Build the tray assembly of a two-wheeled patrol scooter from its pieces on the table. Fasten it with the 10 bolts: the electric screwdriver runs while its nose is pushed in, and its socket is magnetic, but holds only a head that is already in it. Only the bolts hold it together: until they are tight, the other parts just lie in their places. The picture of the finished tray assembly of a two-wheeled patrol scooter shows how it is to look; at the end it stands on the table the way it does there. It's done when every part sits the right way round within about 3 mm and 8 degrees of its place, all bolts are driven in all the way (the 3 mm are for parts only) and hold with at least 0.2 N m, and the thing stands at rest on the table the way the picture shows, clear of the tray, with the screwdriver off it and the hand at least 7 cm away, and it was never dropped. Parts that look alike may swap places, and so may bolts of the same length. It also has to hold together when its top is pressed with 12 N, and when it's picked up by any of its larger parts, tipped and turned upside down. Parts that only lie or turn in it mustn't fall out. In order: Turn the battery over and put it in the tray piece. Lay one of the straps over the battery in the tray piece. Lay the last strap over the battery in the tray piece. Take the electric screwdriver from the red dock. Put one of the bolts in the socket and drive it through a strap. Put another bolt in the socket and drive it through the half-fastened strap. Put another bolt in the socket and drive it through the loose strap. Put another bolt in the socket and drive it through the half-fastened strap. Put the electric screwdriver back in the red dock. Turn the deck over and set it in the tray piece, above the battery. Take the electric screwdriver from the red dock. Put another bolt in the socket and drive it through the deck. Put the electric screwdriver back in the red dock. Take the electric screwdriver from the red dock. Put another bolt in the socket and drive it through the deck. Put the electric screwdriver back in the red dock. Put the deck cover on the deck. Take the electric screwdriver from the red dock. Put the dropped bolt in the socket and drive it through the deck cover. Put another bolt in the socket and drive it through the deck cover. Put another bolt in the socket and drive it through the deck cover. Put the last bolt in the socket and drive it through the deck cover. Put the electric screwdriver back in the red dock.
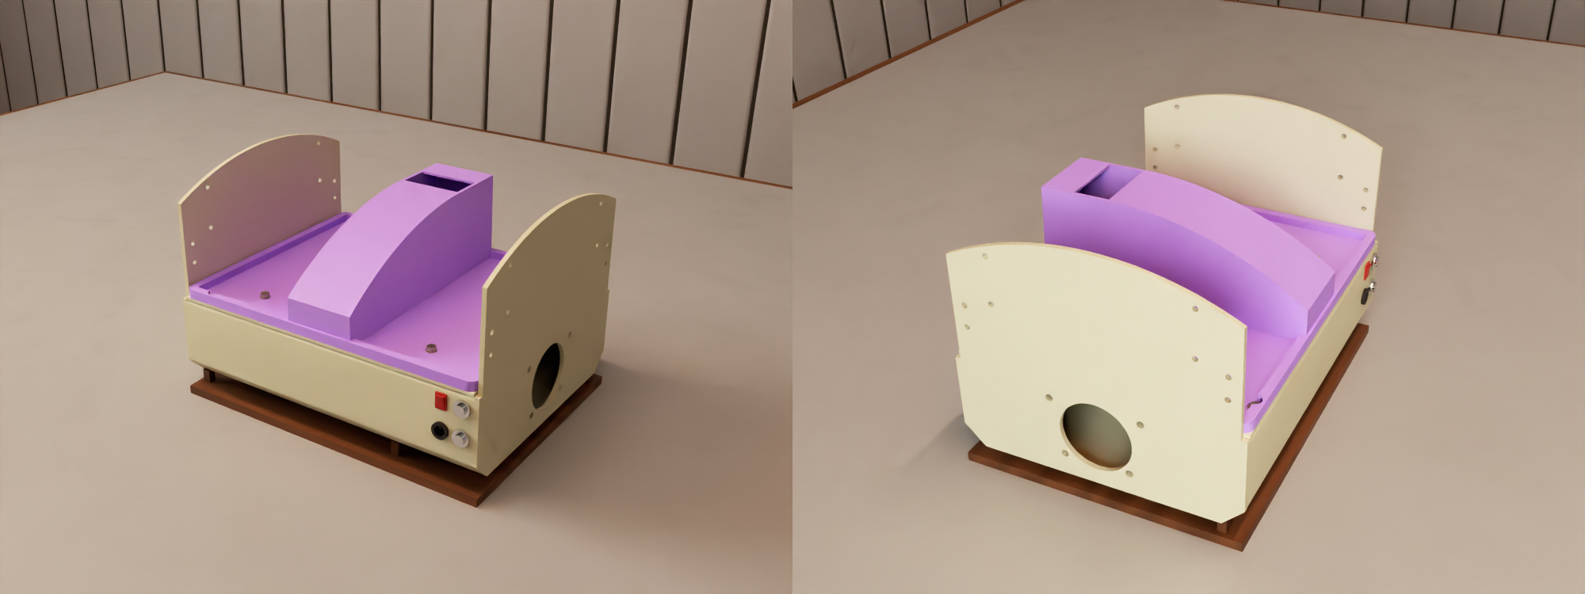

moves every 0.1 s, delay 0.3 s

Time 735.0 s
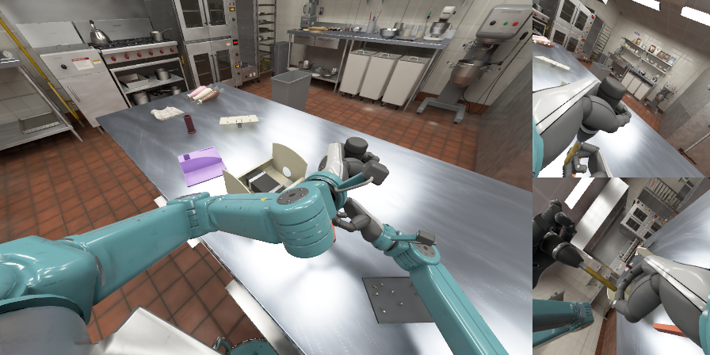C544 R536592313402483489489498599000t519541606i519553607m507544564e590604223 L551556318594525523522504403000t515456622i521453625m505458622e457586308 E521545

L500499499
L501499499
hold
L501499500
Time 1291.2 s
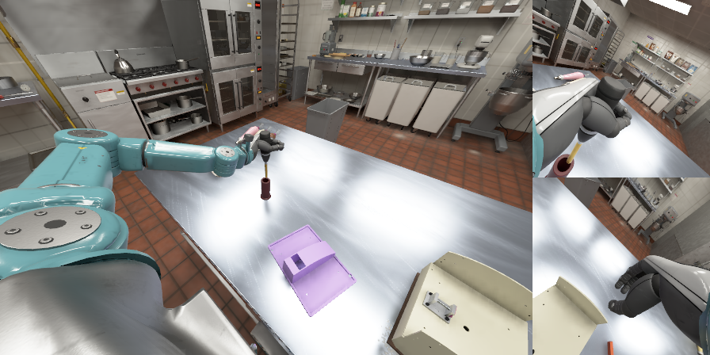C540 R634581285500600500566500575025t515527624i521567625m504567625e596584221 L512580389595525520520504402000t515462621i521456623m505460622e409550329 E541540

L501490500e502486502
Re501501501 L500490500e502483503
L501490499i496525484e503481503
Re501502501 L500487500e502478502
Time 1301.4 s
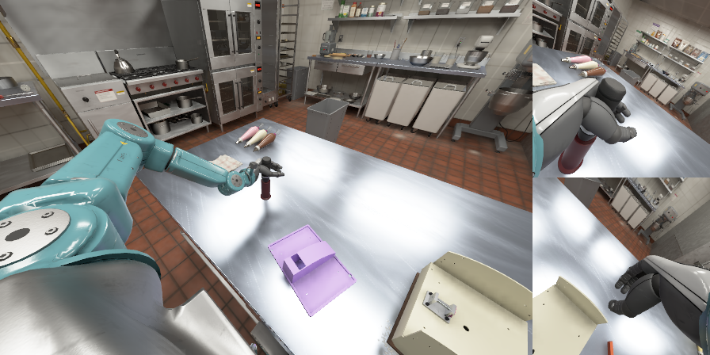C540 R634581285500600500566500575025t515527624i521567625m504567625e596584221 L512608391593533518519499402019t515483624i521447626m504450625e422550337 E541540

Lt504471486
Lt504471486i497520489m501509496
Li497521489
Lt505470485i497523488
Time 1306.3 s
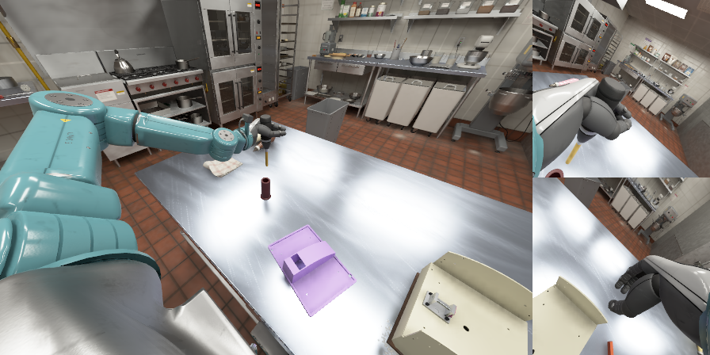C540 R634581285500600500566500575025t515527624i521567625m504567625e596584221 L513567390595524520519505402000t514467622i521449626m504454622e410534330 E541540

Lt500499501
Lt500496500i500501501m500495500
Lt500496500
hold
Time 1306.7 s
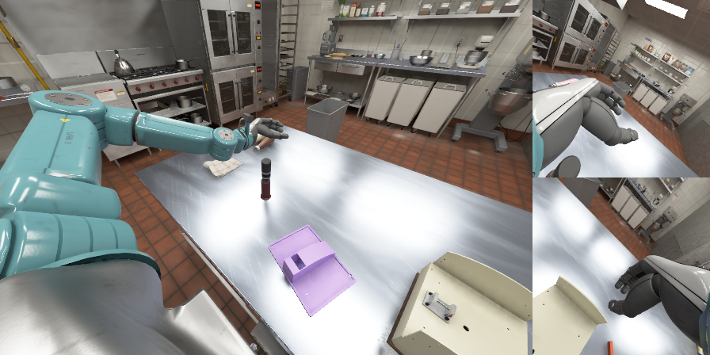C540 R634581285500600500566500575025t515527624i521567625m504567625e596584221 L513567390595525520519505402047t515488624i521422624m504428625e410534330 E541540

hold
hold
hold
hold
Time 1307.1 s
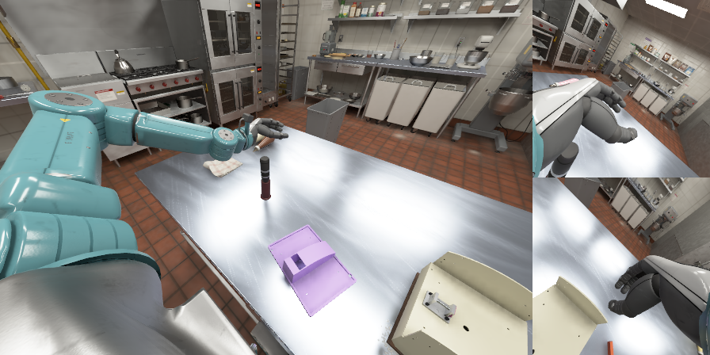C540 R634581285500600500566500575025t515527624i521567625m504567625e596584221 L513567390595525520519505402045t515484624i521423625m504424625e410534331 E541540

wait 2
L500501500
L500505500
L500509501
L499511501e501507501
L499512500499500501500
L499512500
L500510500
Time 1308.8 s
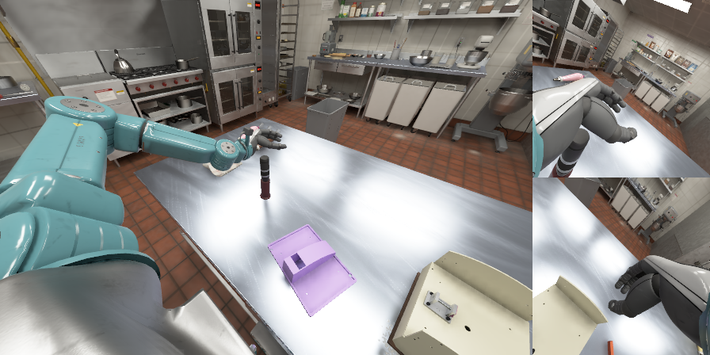C540 R633581285500600500566500575025t515527624i521567625m504567625e596584221 L512578390594527519519503402045t515484624i521423625m504424625e412537332 E541540

L499513500499500501500e500508500
L500509499
L498513499499499501500
L500511501
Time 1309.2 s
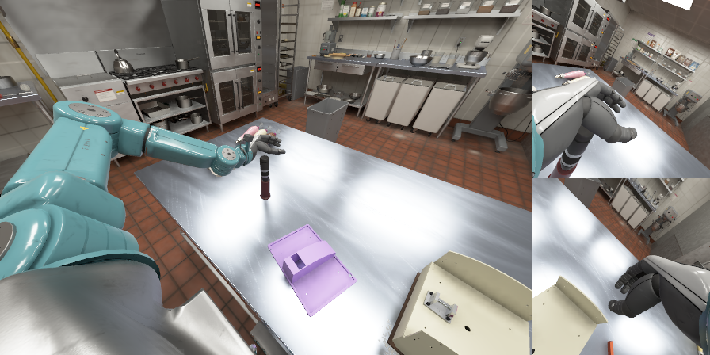C540 R633581285500600500566500575025t515527624i521567625m504567625e596584221 L511583390594528519519503402045t515484624i521423625m504424625e413539333 E541540

L500512501e502506501
L499511501
L498512500499500501500
L500511500
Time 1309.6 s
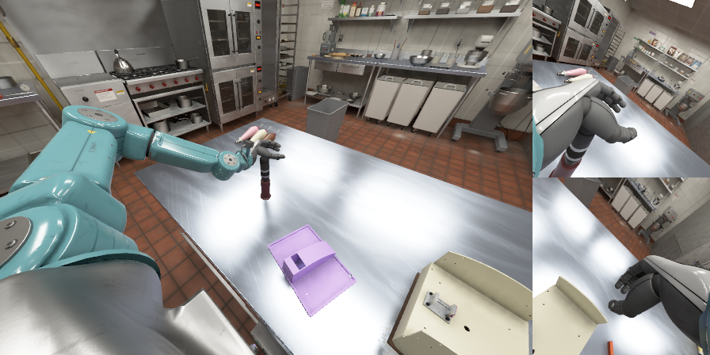C540 R634581285500600500566500575025t515527624i521567625m504567625e596584221 L511588390594528520520502402045t515484624i521423625m504424625e414542333 E541540

L499511500
L498511500500500501500
L499510500
L501511499499500501500
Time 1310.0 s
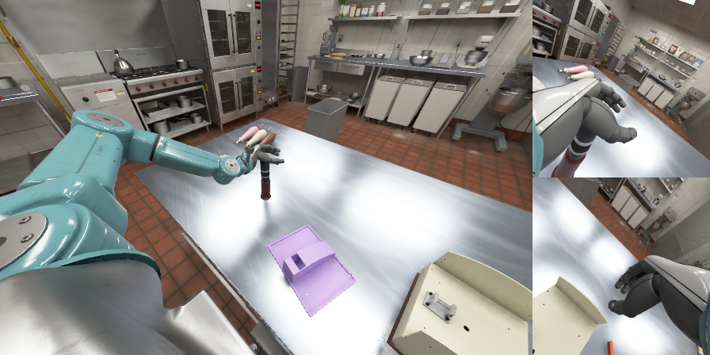C540 R634581285500600500566500575025t515527624i521567625m504567625e596584221 L511592391594529519520501402045t515484624i521423625m504424625e415544334 E541540

L501511499e502507501
L500511499
L499512500
L500511500499500501500
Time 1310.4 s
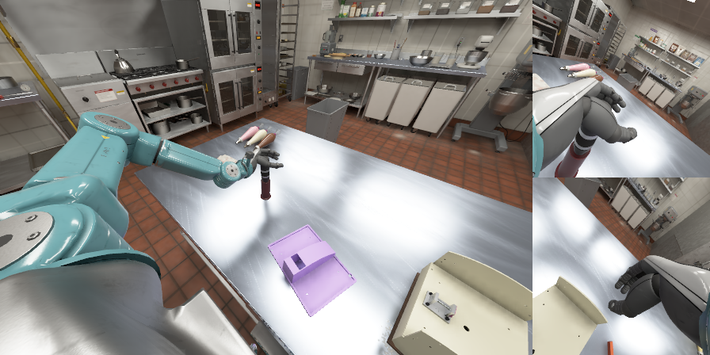C540 R634581285500600500566500575025t515527624i521567625m504567625e596584221 L511598390593530519520501402045t515484624i521423625m504424625e417546335 E541540

L500512500
L500512500
L501510501
L501508501
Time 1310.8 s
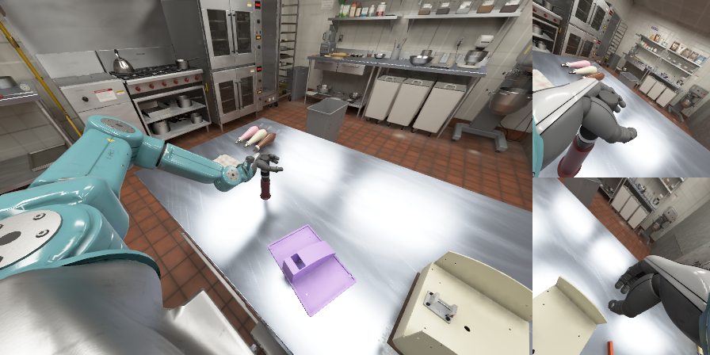C540 R634580285500600500566500575025t515527624i521567625m504567625e597584221 L511602390593531519520501402045t515484624i521423625m504424625e418548335 E541540

L503505501
L505503501
hold
hold
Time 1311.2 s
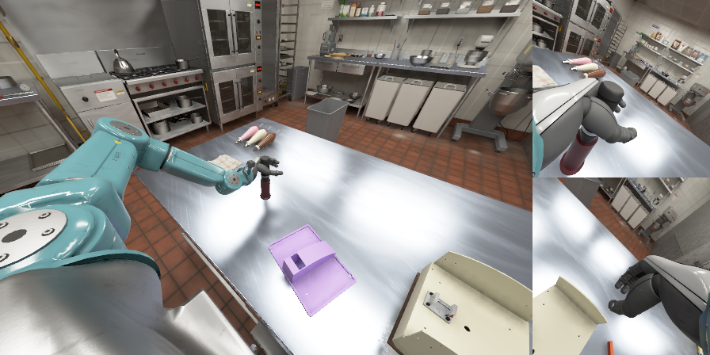C540 R634581285500600500566500575025t515527624i521567625m504567625e597584221 L511606390593532519520500402045t515484624i521423625m504424625e420549336 E541540

hold
hold
hold
hold
Lt500497500i500503500m500503500
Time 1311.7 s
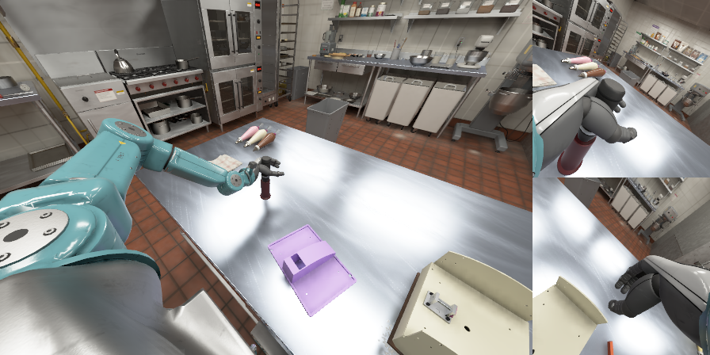C540 R634581285500600500566500575025t515527624i521567625m504567625e597584221 L512607391593532519520500402045t515484624i521423625m504424625e421550336 E541540

Lt500495500i500505500m500505500
Lt500495500m500505500
Lt500495500i500505500m500505500
Lt500496500i500505500m500505500
Lt500496500m500505500
Lt500499500i500505500m500505500
Lt500501500i500505500m500505500
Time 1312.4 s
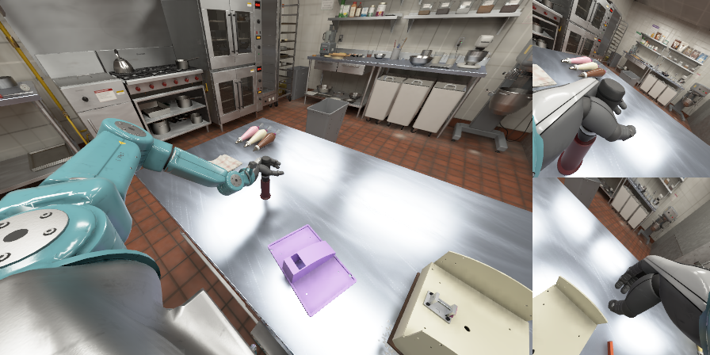C540 R634581285500600500566500575025t515527624i521567625m504567625e597584221 L512607391593532519520500402034t515478625i521429625m504429625e421550336 E541540

Li500505500m500505500
Li500505500m500505500
Li500505500m500505500
Li500505500m500505500
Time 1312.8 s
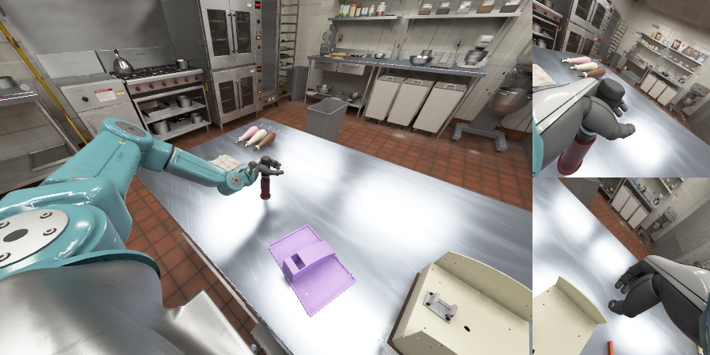C540 R634581285500600500566500575025t515527624i521567625m504567625e597584221 L512607391593532519520500402026t515476625i521435625m504436625e421550336 E541540

Li500505500m500505500
Li500505500m500505500
Li500505500m500506500
Li500506500
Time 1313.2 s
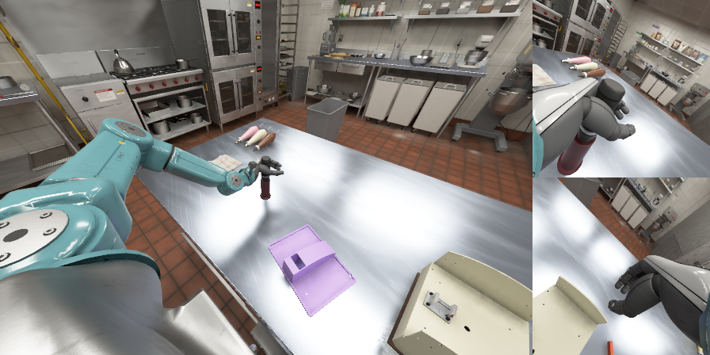C540 R634581285500600500566500575025t515527624i521567625m504567625e597584221 L512607391593532519520500402020t515477625i521441625m504442625e421550336 E541540

Lt500492499i499503499m500501499
Lt502478494i499510494m500504496
Lt503465487i498518489m501508494
Lt504464482i498520487m501511493
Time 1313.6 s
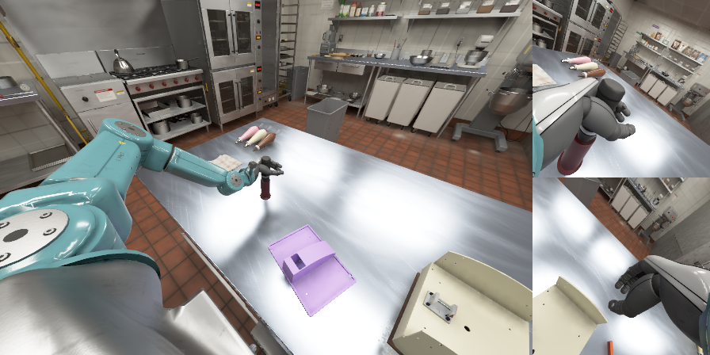C540 R634581285500600500566500575025t515527624i521567625m504567625e597584221 L512607391593532519520500402014t515477625i521447626m504448626e421550336 E541540

Lt504472485i498517489m501507496
Lt505472485i498520489m500508497
Li497521489m500509497
Lt505471485i497522488
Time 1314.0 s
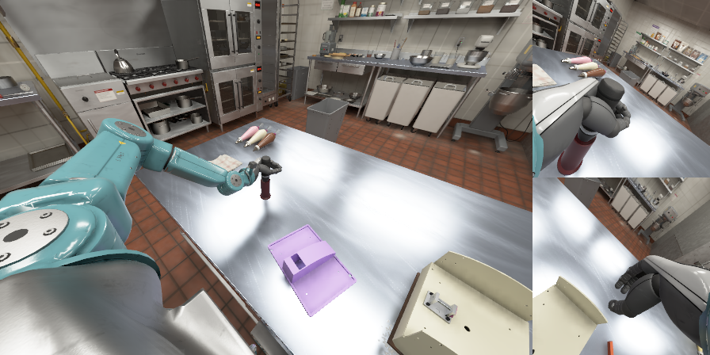C540 R634581285500600500566500575025t515527624i521567625m504567625e597584221 L512607391593532519520500402000t514460620i521454622m505454621e421550336 E541540

Lt506470484i497524487m500510495
Lt506469483i497524486m501510495
Li496525485
Lt506468483i496525485m501510495
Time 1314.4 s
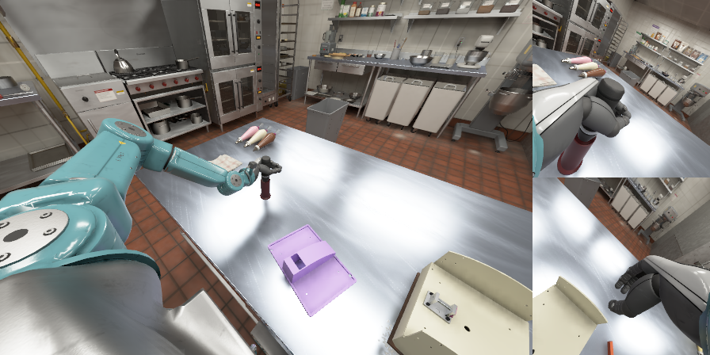C540 R634581285500600500566500575025t515527624i521567625m504567625e597584221 L512607391593532519520500402000t514459620i521454623m504456622e421550336 E541540

Lm501510494
Li496526484
L500501500t507467482
hold
Lt507467481
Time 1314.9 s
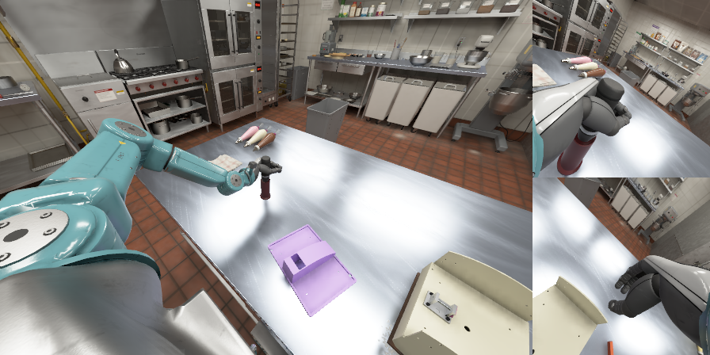C540 R634581285500600500566500575025t515527624i521567625m504567625e596584221 L512607391593532519520500402000t514459621i521454624m505457623e421550336 E541540

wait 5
Li496527483
hold
hold
L500499500
L500495499
L500488499
L501479498502500498500
L501474498503500497500
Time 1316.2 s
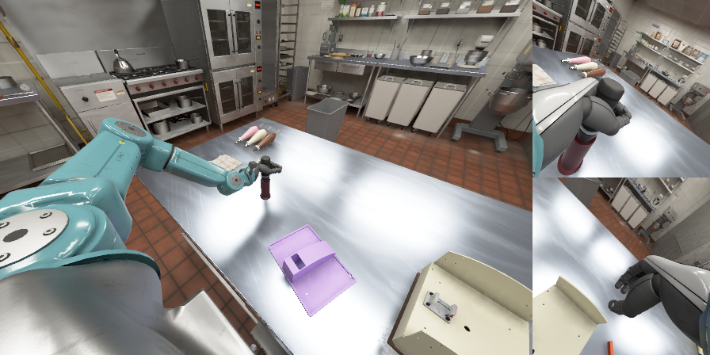C540 R634581285500600500566500575025t515527624i521567625m504567625e596584221 L512607391593532518519500402000t514459621i521454624m504458623e421550336 E541540

L500471499504500496500
L499468499503500496500
L500462499502500498500
L501457499
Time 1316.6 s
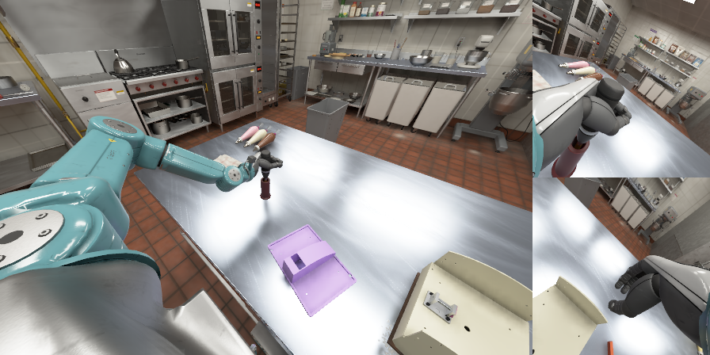C540 R634581285500600500566500575025t515527624i521567625m504567625e596583221 L512598390594528519520502402000t514459621i521454624m504458623e418548335 E541540

L500454499
L500454498e487486492
L501466498t508467481e495482496
Re500501500 L500479499e501478500
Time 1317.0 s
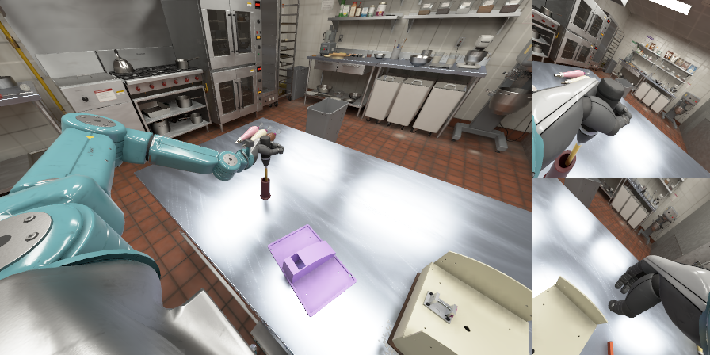C540 R634581285500600500566500575025t515527624i521567625m504567625e596583221 L512582390595525520520504402000t514459621i521454624m504458623e412545332 E541540

L498489501e502482501
L497490502
L499489501501500500500
hold
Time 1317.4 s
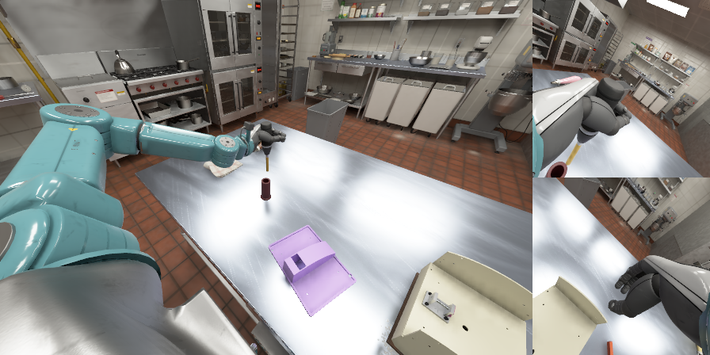C540 R634581285500600500566500575025t515527624i521567625m504567625e596583221 L513571389595525520519504402000t514459621i521454624m504458623e410539331 E541540

hold
hold
hold
hold
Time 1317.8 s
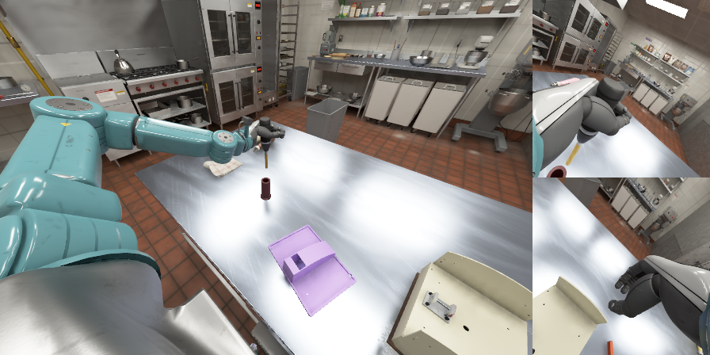C540 R634581285500600500566500575025t515527624i521567625m504567625e596584221 L512568390595525520520504402000t514459621i521454624m504458623e409536330 E541540

hold
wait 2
L500500500500500500500t506474488i497521488m501507496
Lt502491497i499507497m500503499
Lt500501500i500499500m500499500
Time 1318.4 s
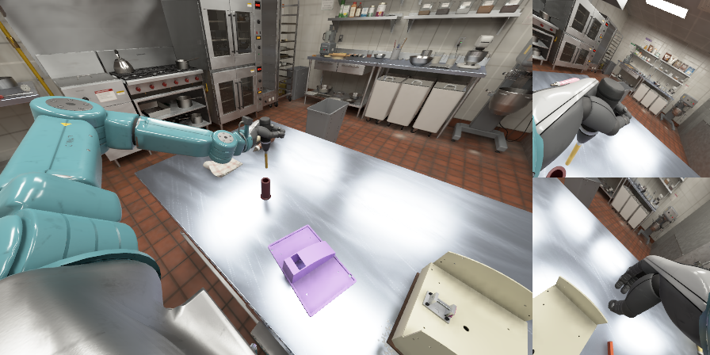C540 R634581285500600500566500575025t515527624i521567625m504567625e596584221 L512568390595525520520504402000t514459621i521454624m504458623e409536330 E541540

Li500499500
Lt500501500i500499500m500498500
Li500499500m500497500
Lt500505500i500493500m500492501
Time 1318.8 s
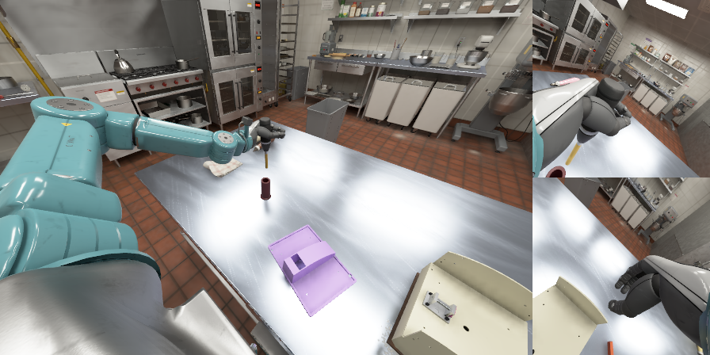C540 R634581285500600500566500575025t515527624i521567625m504567625e596584221 L512568390595524520520504402000t515461622i522452625m504457623e410536330 E541540

Lt500514501i500484499m500484501
Lt500522501i499476499m500483501
Lt500521502i499478500m500482501
Lt500512501i500487501m500482501
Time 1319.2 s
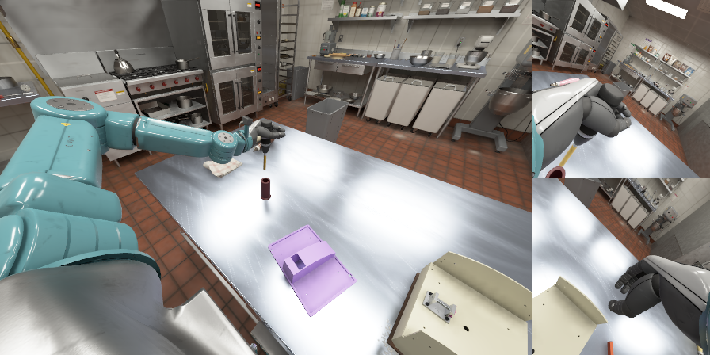C540 R634581285500600500566500575025t515527624i521567625m504567625e596584221 L512568390595524520520505402000t515464622i522448625m504451624e410536330 E541540

Lt500503501
Lt500498500
hold
hold
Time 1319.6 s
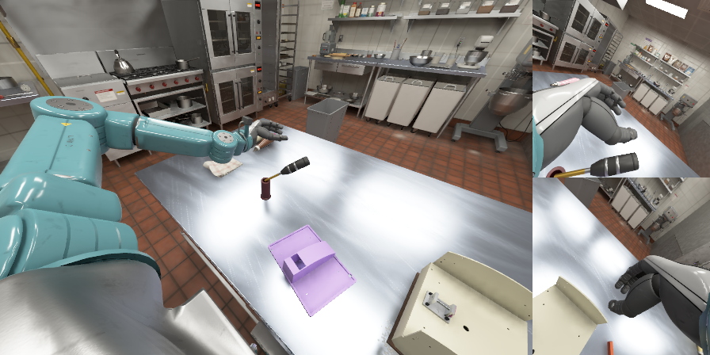C540 R634581285500600500566500575025t515527624i521567625m504567625e596584221 L512568390595524520520505402045t515486624i521424625m504428625e410536330 E541540

hold
hold
hold
hold
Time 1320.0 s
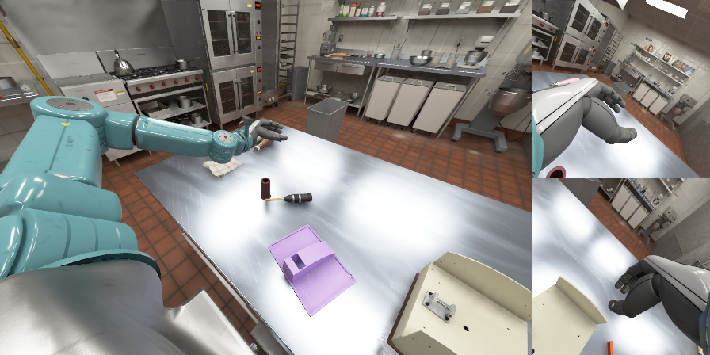C540 R634581285500600500566500575025t515527624i521567625m504567625e596584221 L512568390595525520520505402045t515484624i521423625m504424625e410536330 E541540

hold
hold
hold
L500504500
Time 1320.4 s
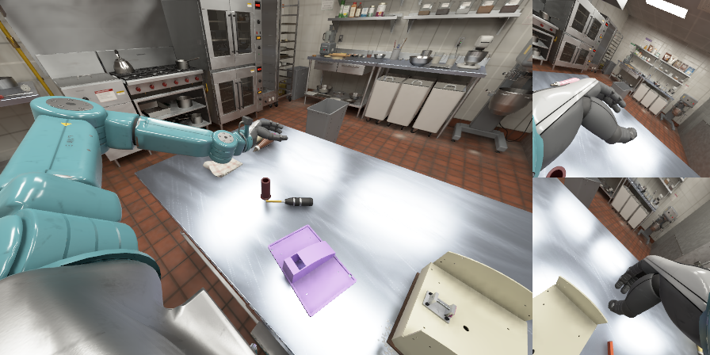C540 R634581285500600500566500575025t515527624i521567625m504567625e596584221 L512568390595525520520504402045t515484624i521423625m504424625e410536330 E541540

L500508500
L500511501499500501500
L500511501
L501511501
L500511501e502506502
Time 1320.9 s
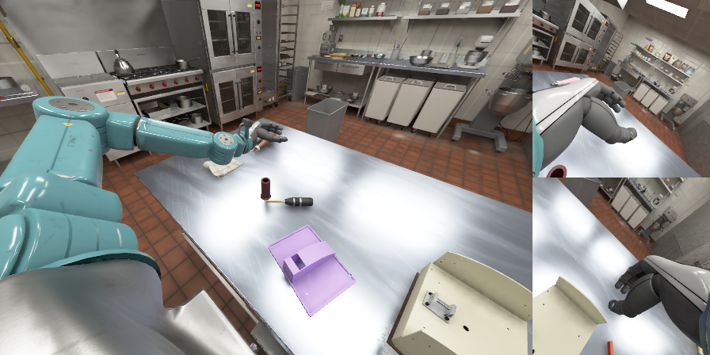C540 R634581285500600500566500575025t515527624i521567625m504567625e596584221 L512570390595525520520504402045t515484624i521423625m504424625e410536331 E541540

L500511501
L499512501499500501500
L499510501
L500511500e502506501
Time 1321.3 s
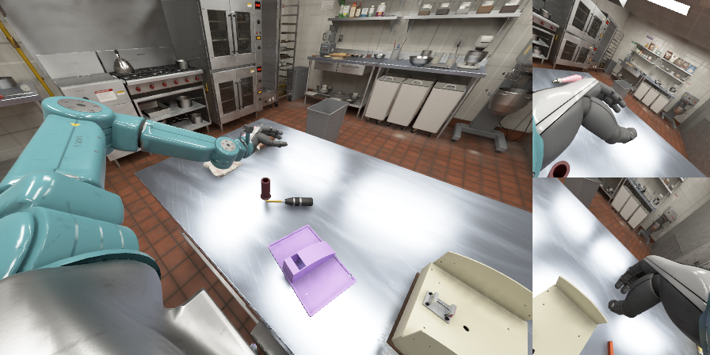C540 R634581285500600500566500575025t515527624i521567625m504567625e596584221 L512574390595526520519504402045t515484624i521423625m504424625e411537332 E541540

L500511501
L499511501499500501500
L499510501
L499511500e501506501
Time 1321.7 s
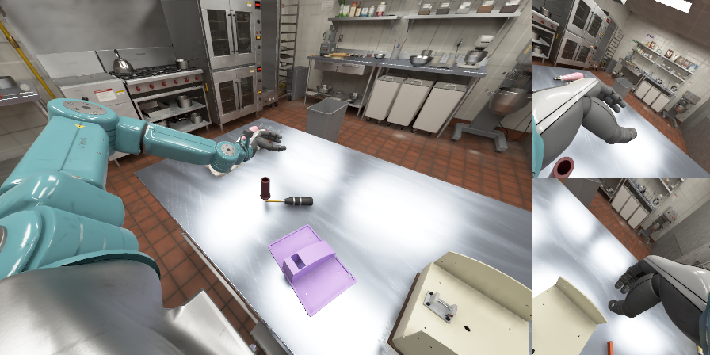C540 R634580285500600500566500575025t515527624i521567625m504567625e597583221 L512579390594526519519503402045t515484624i521423625m504424625e412539332 E541540

L499512500
L499512500499500501500
L500510500
L500510501e503506501
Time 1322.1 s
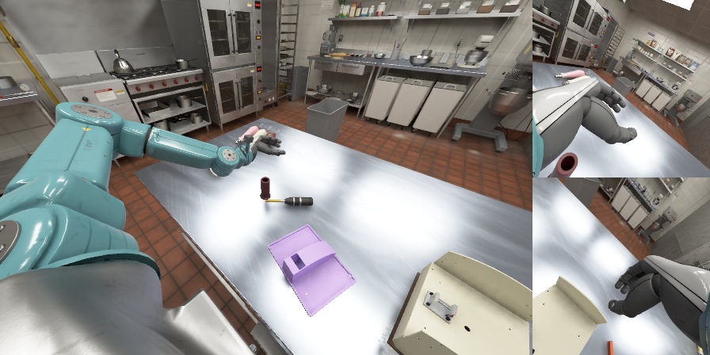C540 R633580285500600500566500575025t515527624i521567625m504567625e597583221 L512583390594527519519503402045t515484624i521423625m504424625e413540333 E541540

L501511501500500501500
L500511500
L501510500499499501500
L500511501
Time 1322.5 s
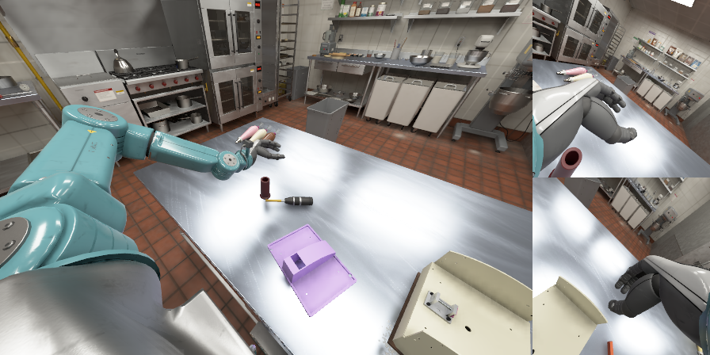C540 R633580285500600500566500575025t515527624i521567625m504567625e596583221 L511588391594528519519502402045t515484624i521423625m504424625e414542333 E541540

L499511501
L499511501
L500510501500500501500
L500511500499500501500
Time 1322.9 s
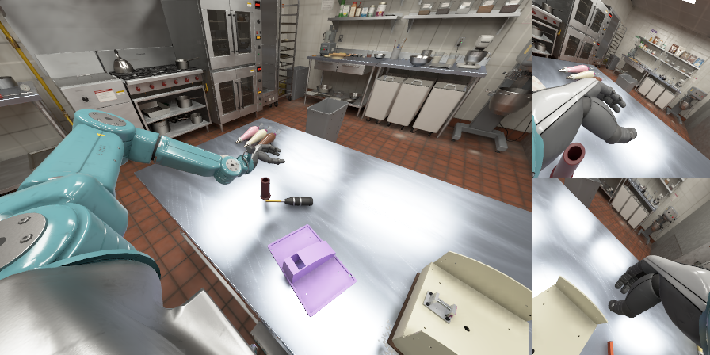C540 R634581285500600500566500575025t515527624i521567625m504567625e596584221 L512593391593530519520501402045t515484624i521423625m504424625e416544334 E541540

L500511500
L500511501e502507501
L499511501499500501500
L498511500
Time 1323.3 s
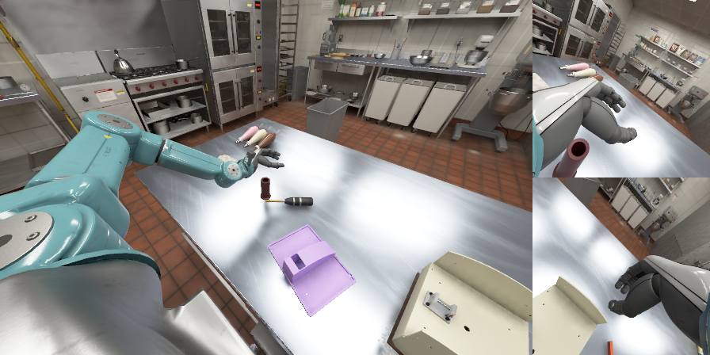C540 R634581285500600500566500575025t515527624i521567625m504567625e596584221 L511598391593531519520501402045t515484624i521423625m504424625e418546335 E541540

L499510500
L500511500
L500511501499500501500
L501510501
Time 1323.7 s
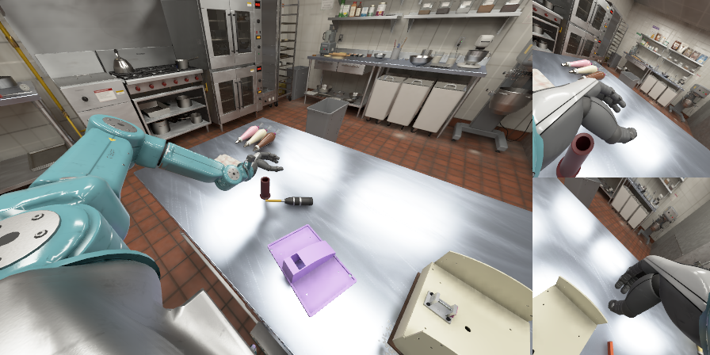C540 R633580285500600500566500575025t515527624i521567625m504567625e596583221 L511602391593532519520500402045t515484624i521423625m504424625e418547335 E541540

L502507500
L504504501
L504501502
L502500501
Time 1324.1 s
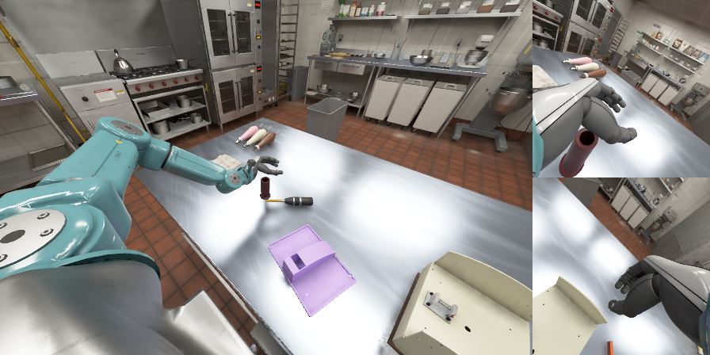C540 R633580285500600500566500575025t515527624i521567625m504567625e597583221 L511607392593532519520500402045t515484624i521423625m504424625e421549336 E541540

hold
hold
hold
hold
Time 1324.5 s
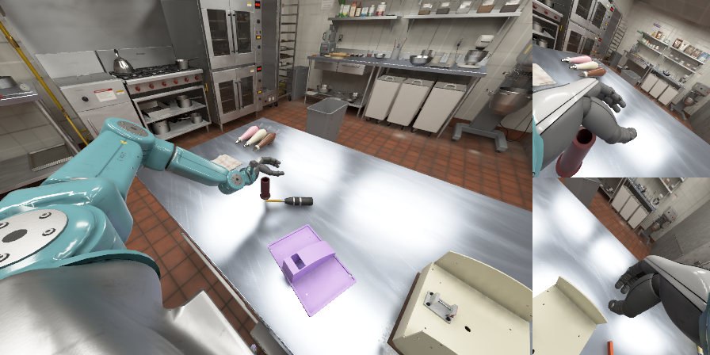C540 R633580285500600500566500575025t515527624i521567625m504567625e597583221 L512608392593532519520500402045t515484624i521423625m504424625e422550337 E541540

Lt500499500
Lt500494500i500504500m500505500
hold
Li500505500
Lt500496500i500504500m500504500
Li500504500m500504500
Lt500497500i500504500m500504500
Lt500496500i500504500m500504500
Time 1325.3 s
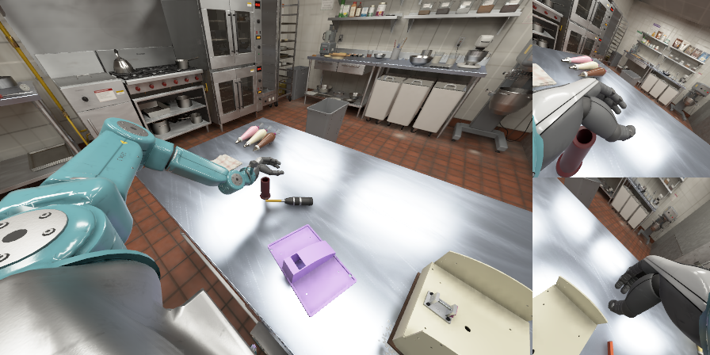C540 R633580285500600500566500575025t515527624i521567625m504567625e597583221 L512608392593533519520500402035t515478624i521427625m504428625e422550337 E541540

Li500504500m500504500
Lt500496500i500504500m500504500
Lt500496500i500504500m500504500
Lt500496500i500504500m500504500
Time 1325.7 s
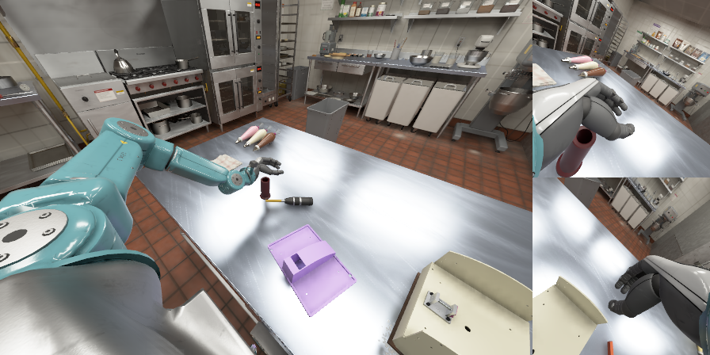C540 R633580285500600500566500575025t515527624i521567625m504567625e597583221 L512608392593533519520500402027t515475624i521432625m504433625e422550337 E541540

Lt500496500i500504500m500505500
Lt500496500i500504500m500505500
Lt500496500i500504500m500505500
Lt500496500i500505500m500505500
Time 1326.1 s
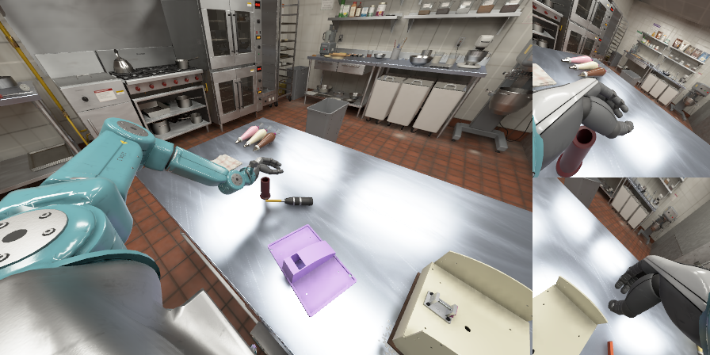C540 R633580285500600500566500575025t515527624i521567625m504567625e597583221 L512608392593533519520500402017t515470624i521437625m504438625e422550337 E541540

Lt500496500i500505500m500505500
Lt500496500i500505500m500505500
Lt500496500i500505500m500504500
Lt500496500i500504500
